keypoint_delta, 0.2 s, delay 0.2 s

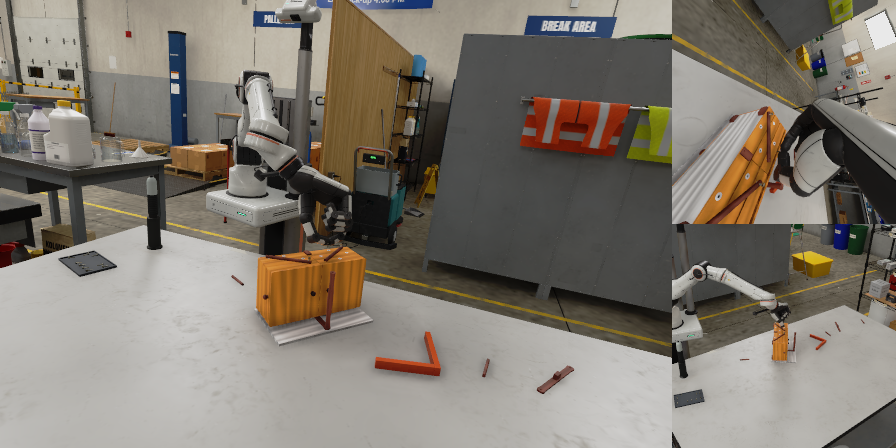R 17 322 859, 24 88 -40, 86 0 51, 0, tips 24 55 154, 26 77 157, 9 62 101, -14 58 89, -30 56 81. Base. Camera 503, 3 30 95, 100 -10 0

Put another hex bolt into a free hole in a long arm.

R502511501502500499502499499t500501499i500500499m500500500r500500500l500500500 B500500500
